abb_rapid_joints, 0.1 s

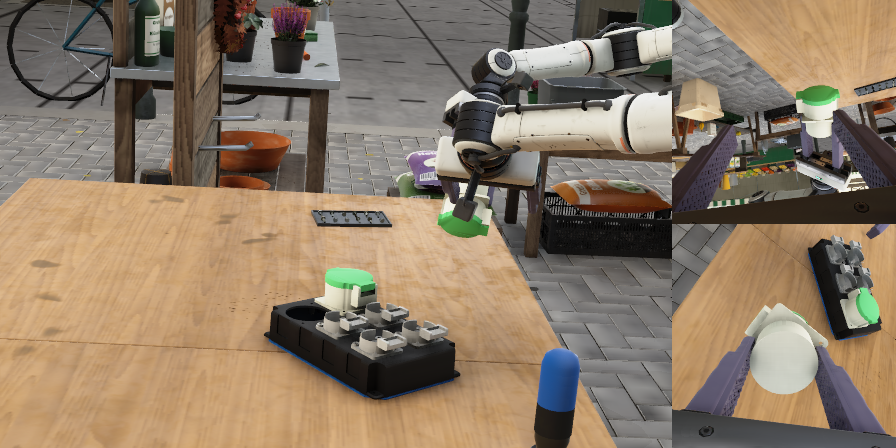R joints 68 38 -79 86 111 -54 84, 505 -24 923, 0 73 -68, 78 42 45, 60. L joints 65 70 -79 95 140 -63 -87, 438 202 974, 0 -85 -53, 100 0 0, 100. Torso joints 399. Base. Camera 268 1755 1363, 24 -93 -27, -96 -26 6
T_ROB_R: MoveAbsJ [67.7,38.2,-79.3,86.1,111.0,-54.4,84.4], vmax, fine, tool0;
T_ROB_R: g_MoveTo 60.3;
T_ROB_L: MoveAbsJ [65.3,70.2,-79.1,95.0,140.3,-62.8,-86.9], vmax, fine, tool0;
T_ROB_L: g_MoveTo 100.2;
Set_torso [398.8];
Set_base [0.0,0.0,0.0];

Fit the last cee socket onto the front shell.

T_ROB_R: MoveAbsJ [62.9,39.1,-76.8,88.1,117.5,-49.2,80.0], vmax, fine, tool0;
T_ROB_R: g_MoveTo 50.4;
T_ROB_L: MoveAbsJ [65.5,70.4,-79.0,95.3,140.3,-62.9,-86.6], vmax, fine, tool0;
Set_torso [396.1];
